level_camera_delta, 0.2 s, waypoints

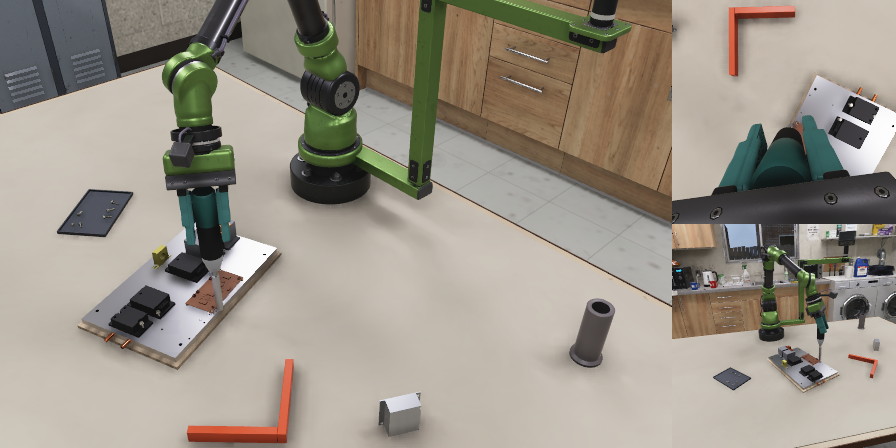R -187 574 763, 6 94 -34, -99 0 -16, 38. Camera 757, 0 59 81, 100 0 0

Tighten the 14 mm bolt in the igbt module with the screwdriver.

R501489500500500500463
